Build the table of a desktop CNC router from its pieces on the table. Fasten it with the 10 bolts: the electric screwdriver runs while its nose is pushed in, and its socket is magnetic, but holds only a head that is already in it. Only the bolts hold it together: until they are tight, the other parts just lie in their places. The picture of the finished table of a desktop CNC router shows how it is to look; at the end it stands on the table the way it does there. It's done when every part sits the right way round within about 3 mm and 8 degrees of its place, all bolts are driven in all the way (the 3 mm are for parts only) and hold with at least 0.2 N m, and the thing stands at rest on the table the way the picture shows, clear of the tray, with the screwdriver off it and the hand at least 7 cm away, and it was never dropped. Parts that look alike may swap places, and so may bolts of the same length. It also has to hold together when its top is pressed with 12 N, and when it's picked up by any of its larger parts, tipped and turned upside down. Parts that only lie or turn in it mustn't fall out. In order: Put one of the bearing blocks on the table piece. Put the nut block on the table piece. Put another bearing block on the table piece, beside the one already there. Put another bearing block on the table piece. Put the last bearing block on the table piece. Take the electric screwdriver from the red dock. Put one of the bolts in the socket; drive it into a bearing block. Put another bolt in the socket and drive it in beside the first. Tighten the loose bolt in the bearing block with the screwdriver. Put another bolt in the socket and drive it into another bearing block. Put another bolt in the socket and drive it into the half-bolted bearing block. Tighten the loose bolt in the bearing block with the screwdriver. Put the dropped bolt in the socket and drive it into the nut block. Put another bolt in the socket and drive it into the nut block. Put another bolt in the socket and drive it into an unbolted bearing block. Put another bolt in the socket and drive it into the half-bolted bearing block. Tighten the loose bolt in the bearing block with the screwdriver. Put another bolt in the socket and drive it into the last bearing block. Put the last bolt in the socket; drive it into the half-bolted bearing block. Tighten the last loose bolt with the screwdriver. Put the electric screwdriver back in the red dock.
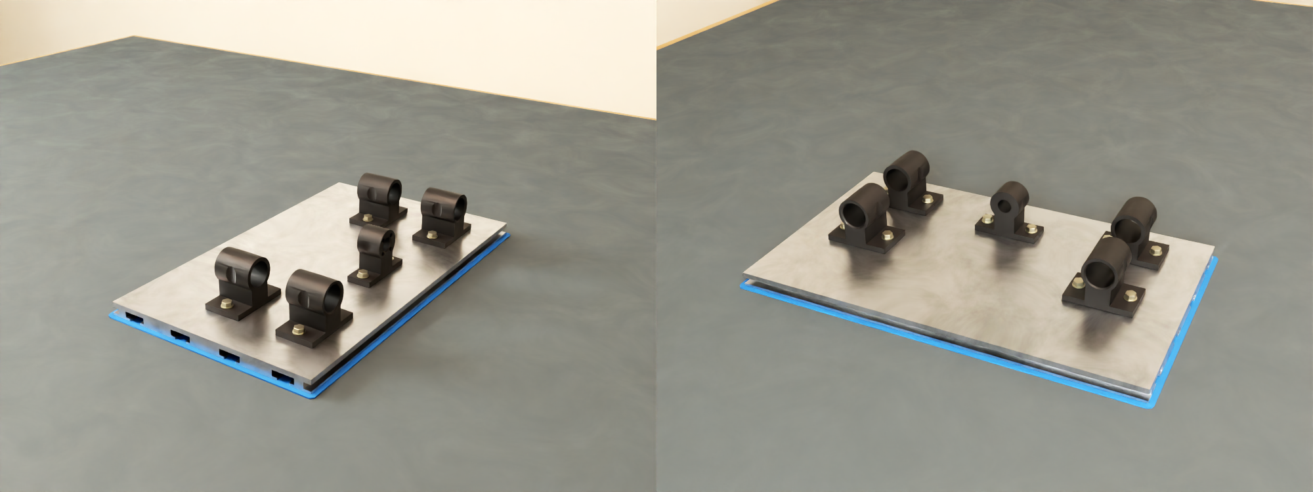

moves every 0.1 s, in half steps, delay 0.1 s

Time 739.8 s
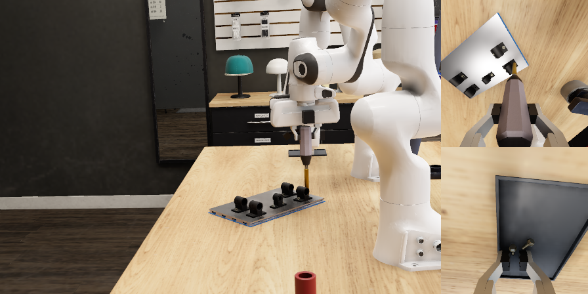C513 R582652868500600499500501600012e597502825 L560605719500600501599499513033e596490626

hold
hold
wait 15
R500500500500500500488 L500504500
L500506500
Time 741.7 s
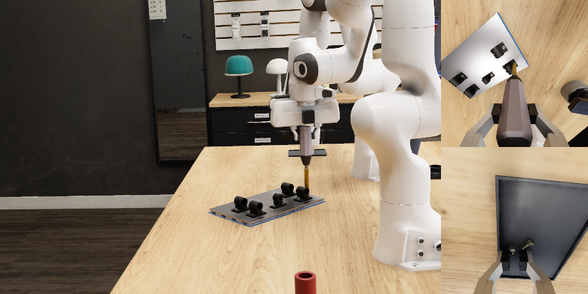C513 R582652868500600499500501600012e597502825 L560605719500600502599499513033e596490626

L500508500
L500510500
hold
L500508500
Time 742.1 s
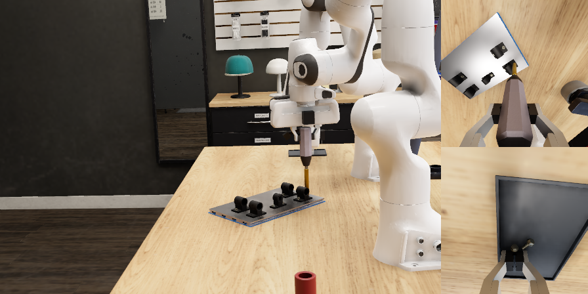C513 R582652868500600499500501600003e597502825 L560606719501600501599499513033e596491626

R500490500
R500472500
R493444497500498502500 L502508498
R486420490501496504500
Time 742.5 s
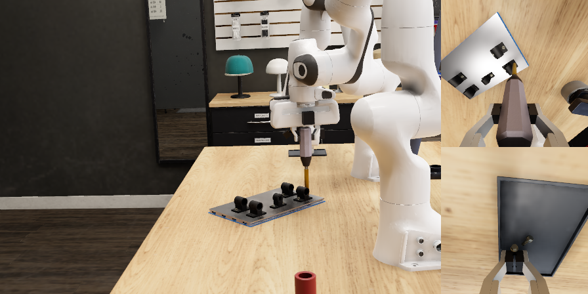C513 R582648868499600499500501600003e599498819 L560606719501600501599499513033e596491626

R468412481500490510500
R446422467497482521500
R424438456494474527500 L500508500
R412452450495472529500
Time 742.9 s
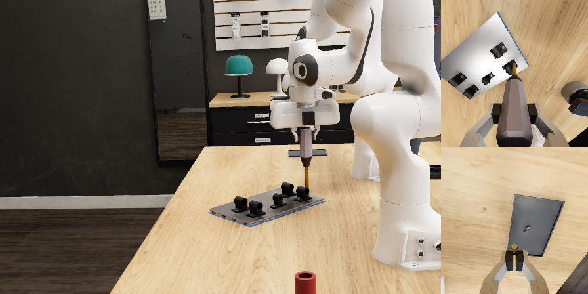C513 R573631863488599499490500599003e612490802 L560606719500600501599499513033e596491627

R408466445493472532500
R405474443491470532500
R405480443487470533500 L500508498
R407484439487472531500
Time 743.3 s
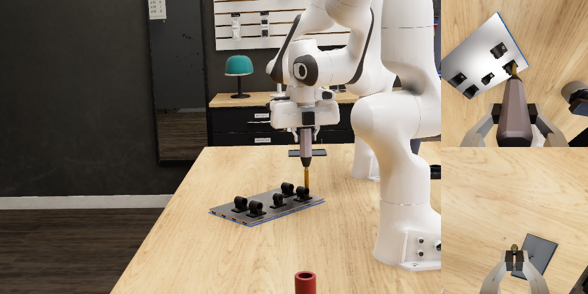C513 R554624851467594489469500595003e612490798 L560606719500600501599499513033e595491627

R411486432485472531500
R416486425485470529500
R423488418483470529500 L500508500
R430486410480472528500
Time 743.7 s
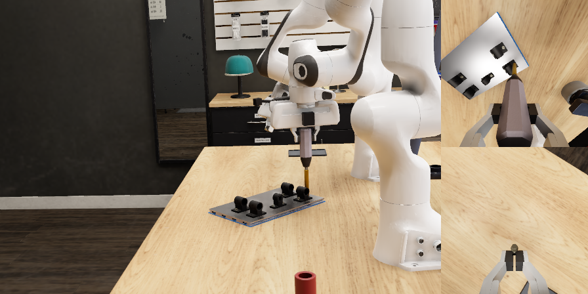C513 R537621839454585474452500588003e610490797 L560606719501600501599499513033e595491627

R440486407478472528500
R445484402478470526500 L502508498
R454486396476470524500
R464484394475472522500
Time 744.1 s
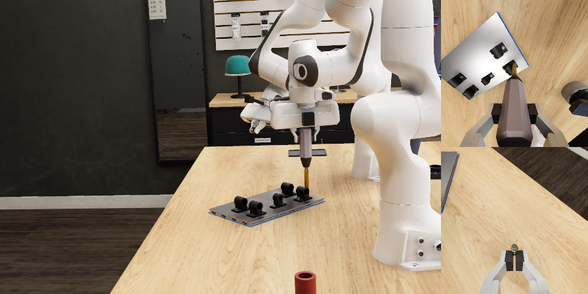C513 R522618816446567450432500573003e605491797 L560607719500600502599499513033e595491627

R470484394473472523500 L500508500
R474486391473470521500
R476488391471470519500
R476488391470472517500
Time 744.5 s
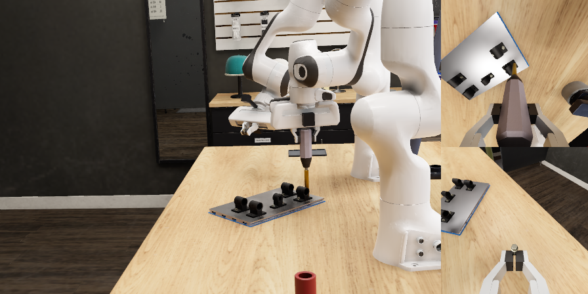C513 R516615796448550431420500560003e601492796 L560607719500600501599499513033e595491627

R476490393470472515500
R476490393472472513500
R474490395475478510500 L500508500
R473492397483486507500
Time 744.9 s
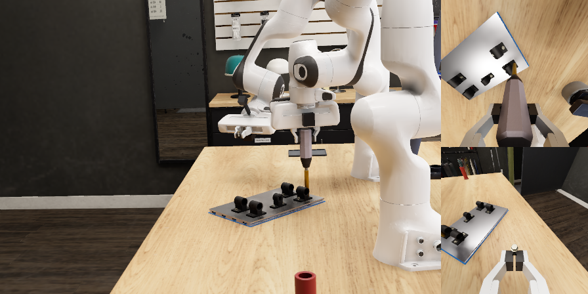C513 R510611771462527412408500540003e589496796 L560607719500600501599499513033e595491627

R474496403490492504500
R476498417
R479502437498500500500
R486504456 L500508500
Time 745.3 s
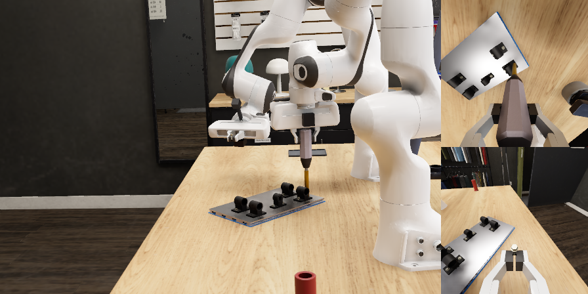C513 R505610753466520408406500535003e585498793 L560607719500600501599499513033e595491627

R493504473
hold
hold
R500500500
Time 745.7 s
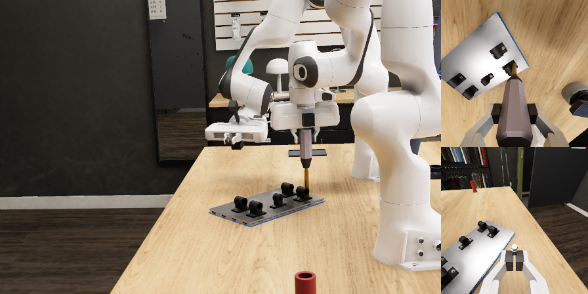C513 R503610747466520408406500535003e583499791 L560607719500600501599499513033e595491627

hold
L500508498
hold
hold
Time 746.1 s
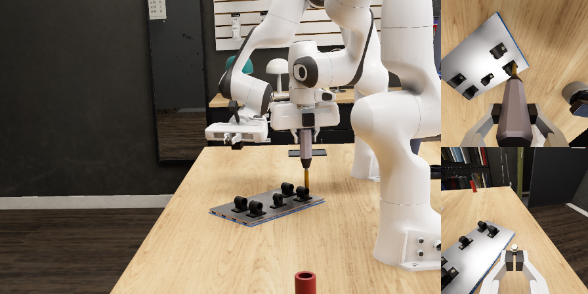C513 R503610747466520408406500535003e583498791 L560607719501600501599499513033e595491627

hold
hold
hold
hold
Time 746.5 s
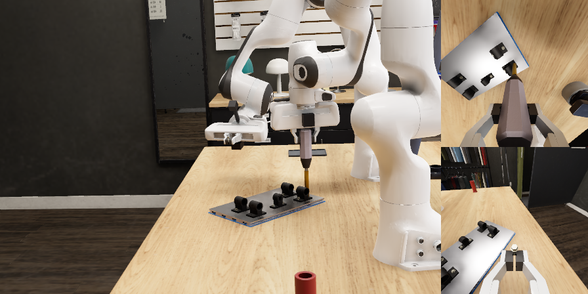C513 R503610747466520408406500535003e583498791 L560607719501600501599499513033e595491627

hold
hold
hold
hold
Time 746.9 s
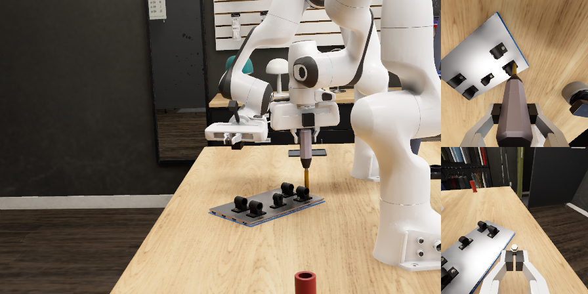C513 R503610747466520408406500535003e583498791 L560607719501600501599499513033e595491627

hold
hold
hold
hold
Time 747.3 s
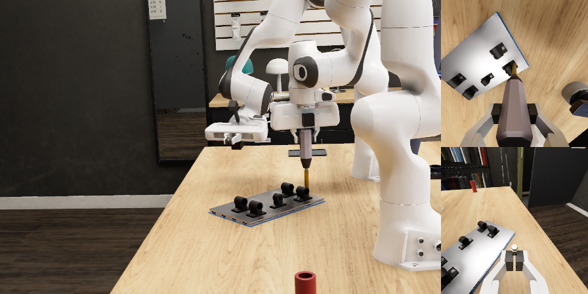C513 R503610747466520408406500535003e583498791 L560607719501600501599499513033e595491627

hold
hold
hold
hold
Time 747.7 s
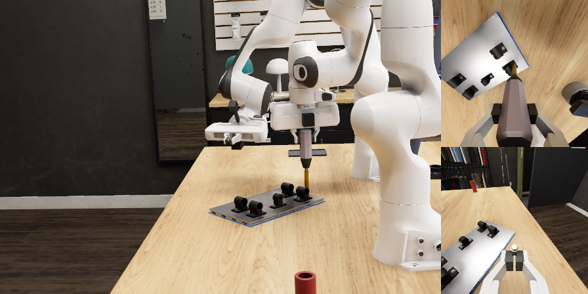C513 R503610747466520408406500535003e583498791 L560607719501600501599499513033e595491627

hold
hold
hold
hold
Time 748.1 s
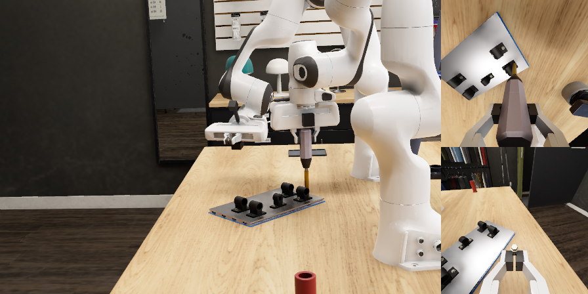C513 R503610747466520408406500535003e583498791 L560607719501600501599499513033e595491627

hold
hold
hold
hold
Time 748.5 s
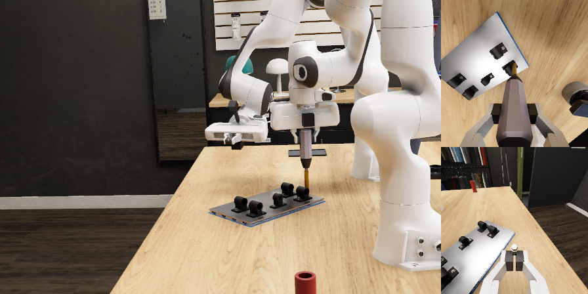C513 R503610747466520408406500535003e583498791 L560607719501600501599499513033e595491627

hold
hold
hold
hold
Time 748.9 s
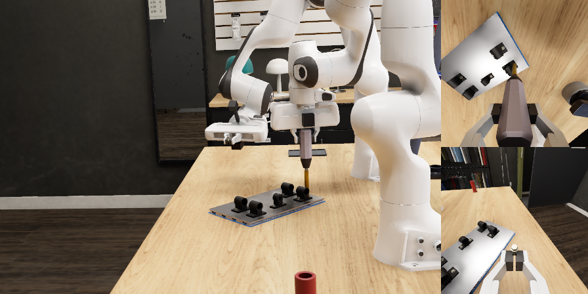C513 R503610747466520408406500535003e583498791 L560607719501600501599499513033e595491627

hold
hold
hold
hold
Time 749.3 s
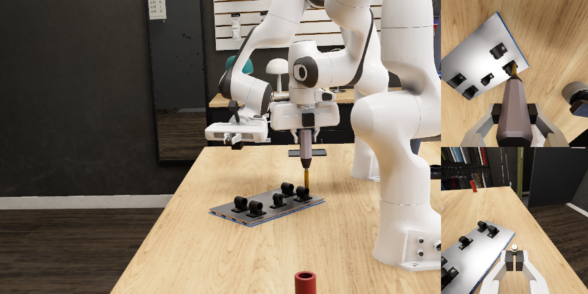C513 R503610747466520408406500535003e583498791 L560607719501600501599499513033e595491627

hold
L500504500
L500496498
L502486498
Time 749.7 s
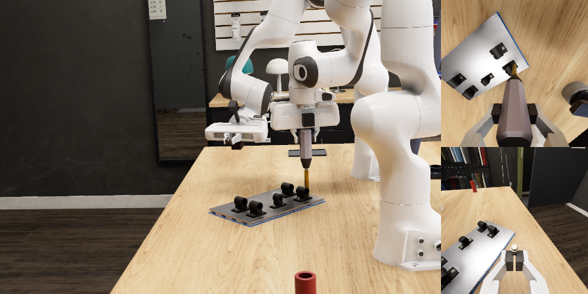C513 R503610747466520408406500535003e583498791 L560607719501600501599499513033e595491627

L502480500
L500462502
L501444504
L496436499
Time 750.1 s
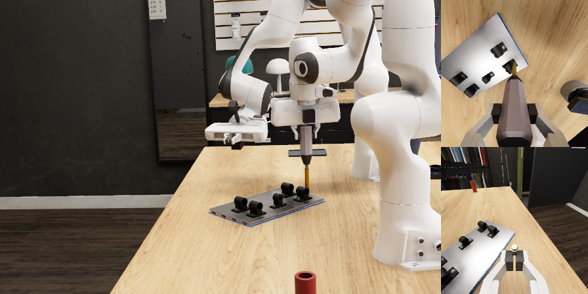C513 R503610747466520408406500535003e583498791 L560601719500600501599500513033e597490623

L488438490e503494459
L472456478
L460490466
L462524468
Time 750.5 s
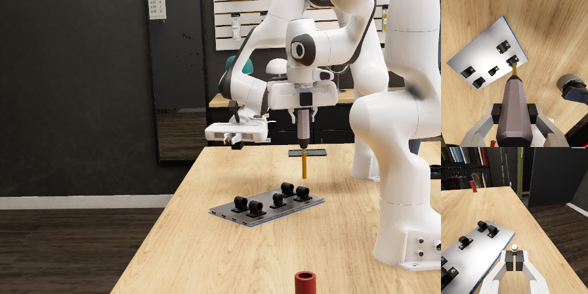C513 R503610747466520408406500535003e583498791 L557591717500600502599500513033e597489616

L479546481
L495550495
L500542500
L501526504
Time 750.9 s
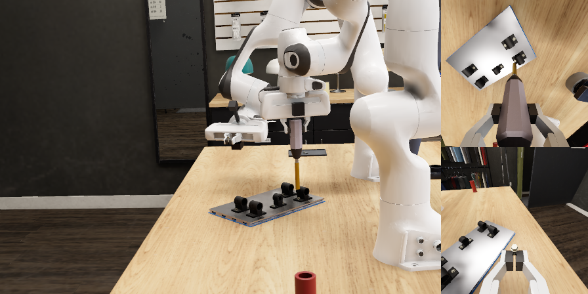C513 R503610747466520408406500535003e583498791 L552600713501600501599499513033e595489620

L503516504
L504508501
L502504502
L500502502
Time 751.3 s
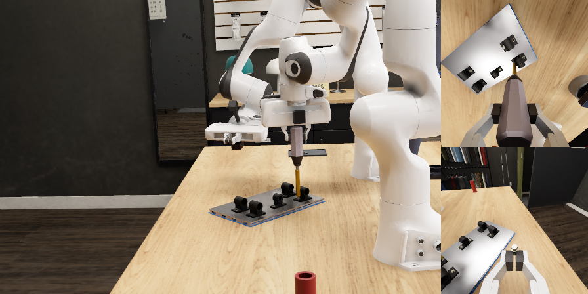C513 R503610747466520408406500535003e583498791 L553604713500600501599500513033e595490622

L500502500
L500502500
L500502500
L500504500
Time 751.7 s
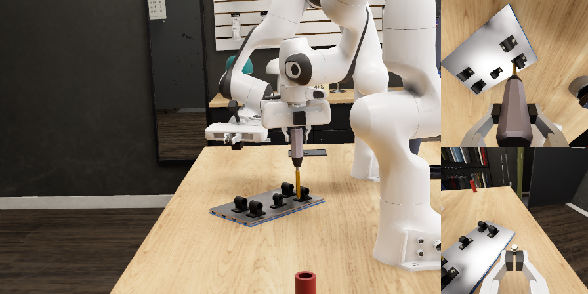C513 R503610747466520408406500535003e583498791 L553605713500600501599500513033e595490623

L500504498
L500504498
L500502500
L500504500
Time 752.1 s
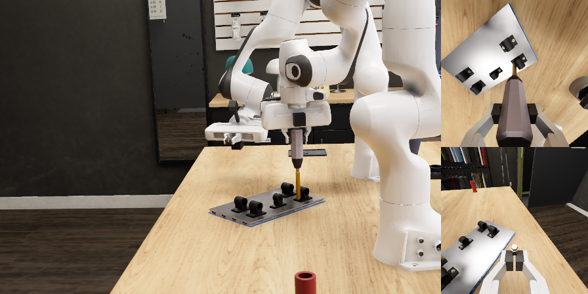C513 R503610747466520408406500535003e583498791 L553606713501600502599499513033e595490623

hold
L500506498
hold
L500508500
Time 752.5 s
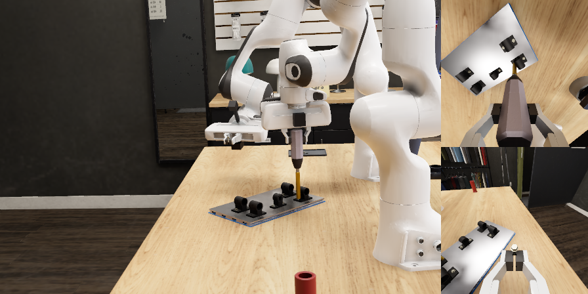C513 R503610747466520408406500535003e583498791 L553606713501600501599499513033e595490623

L500510500
hold
L500508498
hold
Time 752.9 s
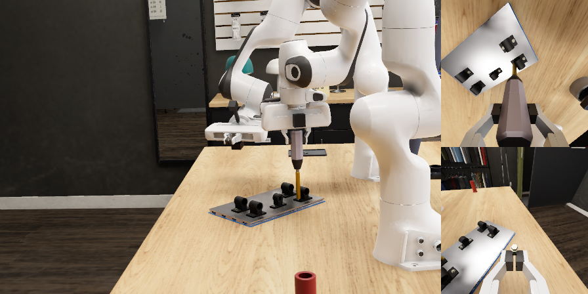C513 R503610747466520408406500535003e583498791 L552606713501600501599499513033e595490624

hold
L502508500
hold
hold
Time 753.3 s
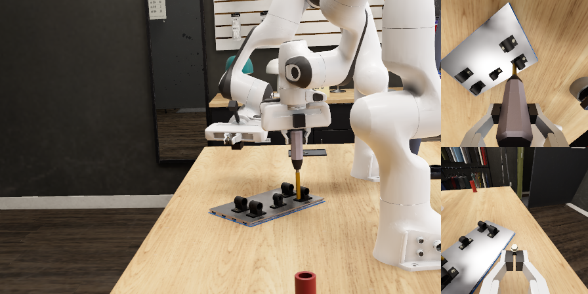C513 R503610747466520408406500535003e583498791 L553607713501600501599499513033e595490624

L500508498
hold
L500508498
hold
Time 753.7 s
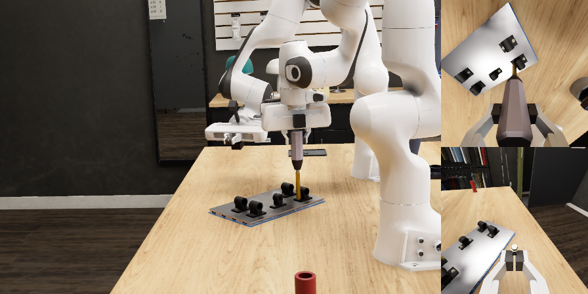C513 R503610747466520408406500535003e583498791 L552607713501600501599499513033e594490624

hold
L500508498
hold
hold
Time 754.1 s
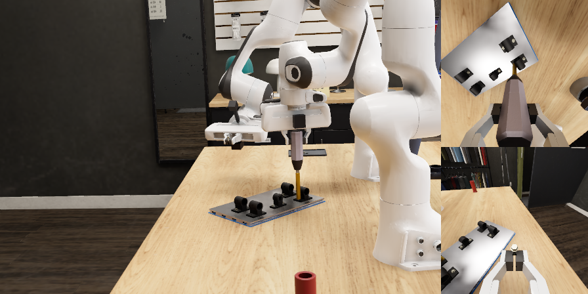C513 R503610747466520408406500535003e583498791 L552607713501600501599499513033e594490624

L502508500
hold
hold
L500508498
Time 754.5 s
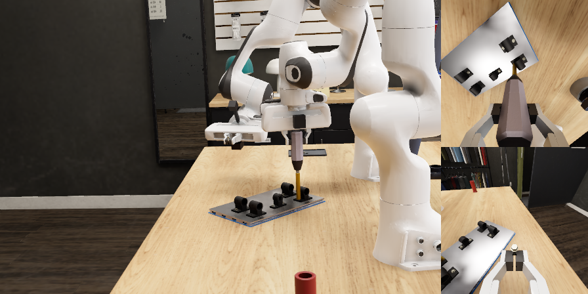C513 R503610747466520408406500535003e583498791 L553607713500600501599499513033e594490624

hold
L500508498
hold
hold
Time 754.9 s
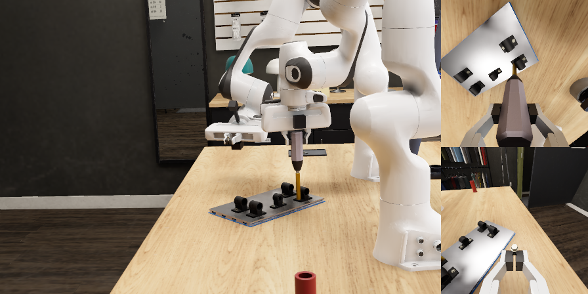C513 R503610747466520408406500535003e583498791 L553607713501600501599499513033e594490624

hold
hold
hold
hold
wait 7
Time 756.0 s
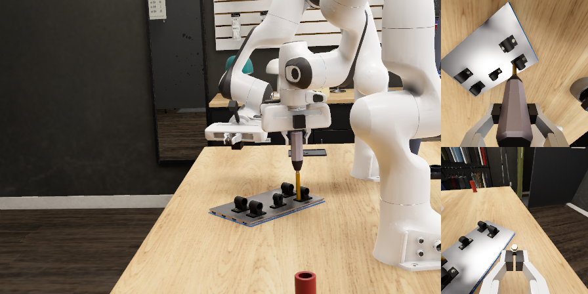C513 R503610747466520408406500535003e583498791 L552607713501600501599499513033e594490625

hold
hold
hold
hold
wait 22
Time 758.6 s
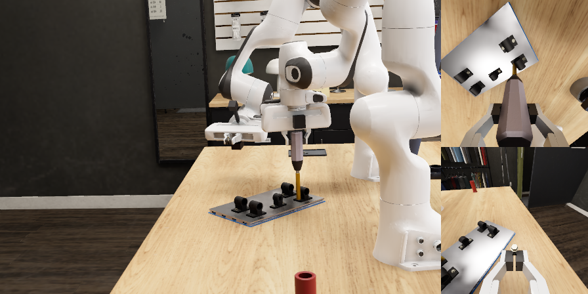C513 R503610747466520408406500535003e583498791 L552607713501600501599499513033e594490625

hold
hold
hold
hold
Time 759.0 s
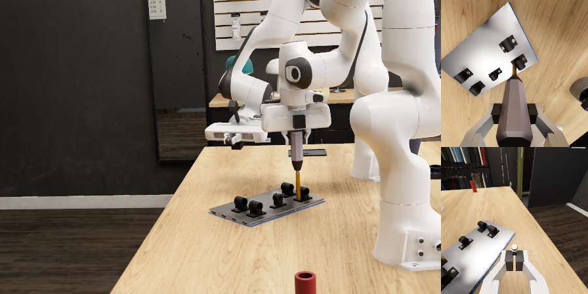C513 R503610747466520408406500535003e583498791 L552607713501600501599499513033e594490625

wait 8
L500502498
L500494498
L500484498
L500476498
L498452498
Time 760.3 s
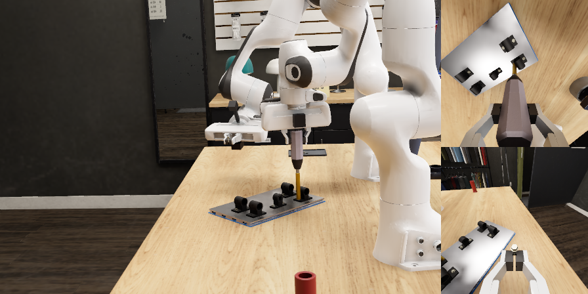C513 R503610747466520408406500535003e583498791 L553605713501600502599499513033e595490622

L496434499
L481422509500504500500
L463420522500512500500
L445424534500518500500
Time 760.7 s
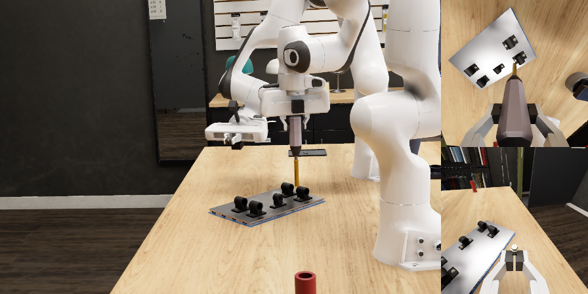C513 R503610747466520408406500535003e583498791 L550592714500600501599500511033e596489617

R500500500 L436428539500522500500
L430434542500524500500
L430436542500524502500
L430440544500524502500
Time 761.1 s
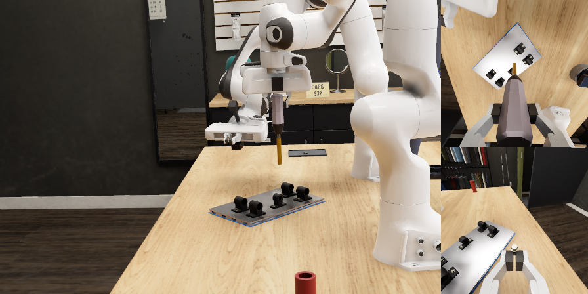C513 R503610747466520408406500535003e583498791 L536577722501600501600499494033e593490624

L428442544500524502500
L426446545500524500500
L427448547502524500500
L427454551502522500500
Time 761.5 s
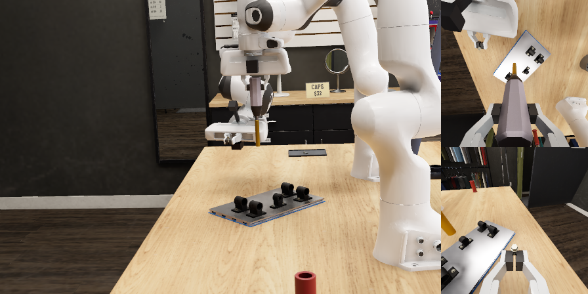C513 R503610747466520408406500535003e583498791 L521565732501600501597499475033e587495635

L430460556500522502500e467538570
L438476555500518502500
L452490551500514502500
L464500539
